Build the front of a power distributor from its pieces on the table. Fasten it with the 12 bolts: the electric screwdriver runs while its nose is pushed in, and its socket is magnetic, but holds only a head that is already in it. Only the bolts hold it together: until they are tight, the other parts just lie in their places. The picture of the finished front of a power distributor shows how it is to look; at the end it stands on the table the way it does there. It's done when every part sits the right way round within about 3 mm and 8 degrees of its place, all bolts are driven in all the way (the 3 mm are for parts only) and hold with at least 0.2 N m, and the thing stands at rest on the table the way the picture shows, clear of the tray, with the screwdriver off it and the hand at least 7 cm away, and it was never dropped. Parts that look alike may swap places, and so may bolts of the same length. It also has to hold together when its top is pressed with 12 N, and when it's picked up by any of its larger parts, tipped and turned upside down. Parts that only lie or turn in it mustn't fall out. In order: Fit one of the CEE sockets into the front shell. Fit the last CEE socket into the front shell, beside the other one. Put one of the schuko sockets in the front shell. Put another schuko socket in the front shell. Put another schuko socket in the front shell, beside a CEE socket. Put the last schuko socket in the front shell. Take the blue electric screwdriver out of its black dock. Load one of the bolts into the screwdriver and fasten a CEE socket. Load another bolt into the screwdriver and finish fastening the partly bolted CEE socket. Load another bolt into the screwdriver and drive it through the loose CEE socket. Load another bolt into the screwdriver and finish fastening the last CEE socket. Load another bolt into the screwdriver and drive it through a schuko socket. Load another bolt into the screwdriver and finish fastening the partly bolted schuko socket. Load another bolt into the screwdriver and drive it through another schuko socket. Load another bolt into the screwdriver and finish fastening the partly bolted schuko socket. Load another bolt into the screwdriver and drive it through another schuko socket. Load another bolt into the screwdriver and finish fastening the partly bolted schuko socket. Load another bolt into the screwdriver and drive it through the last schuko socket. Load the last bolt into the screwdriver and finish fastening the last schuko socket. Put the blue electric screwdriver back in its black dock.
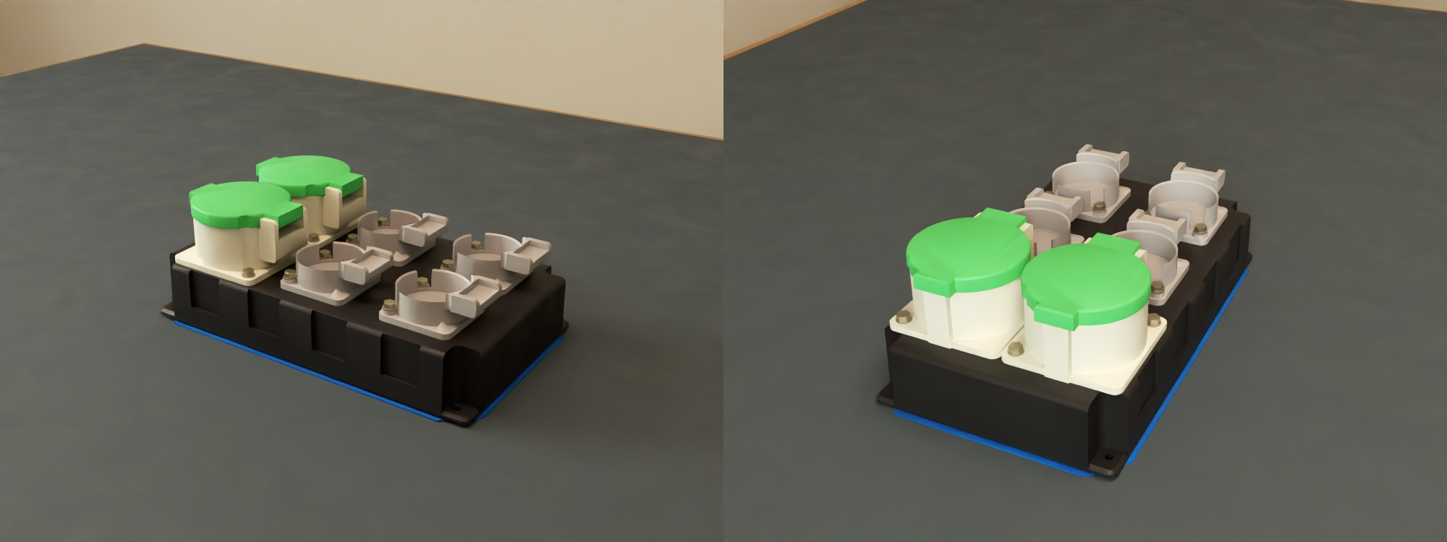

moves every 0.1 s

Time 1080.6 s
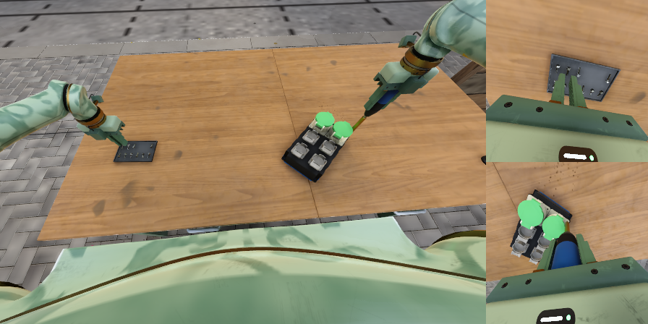C563 R601591340498600500599502510036e627538272 L383629330500600500600500501010e376551263

hold
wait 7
R500502499
R500502500
R500502501
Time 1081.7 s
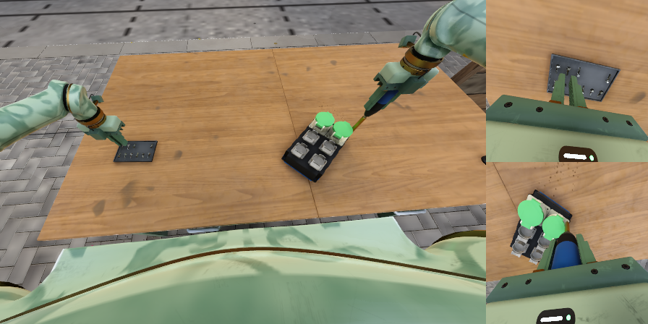C563 R601591340498600501599502510036e627538272 L383629330500600500600500501010e376551263

R501502500
hold
R500499498
R500501499501500500500
